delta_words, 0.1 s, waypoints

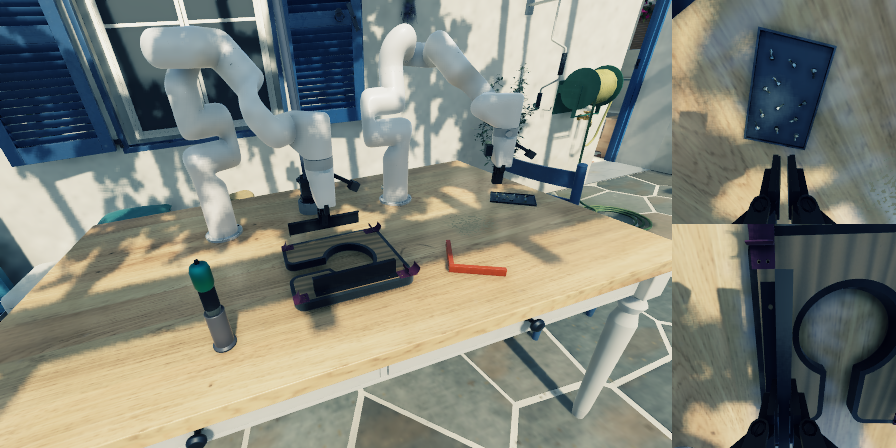R -65 373 766, -1 100 2, 26 2 -97, 8. L 560 400 1056, 0 100 0, -23 0 -97, 7. Camera 487, -4 46 89, 100 8 0

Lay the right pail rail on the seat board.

R right 19 down 24 away 15 tipaway 0 close 8 L up 1 near 1 tipaway 0 open 2
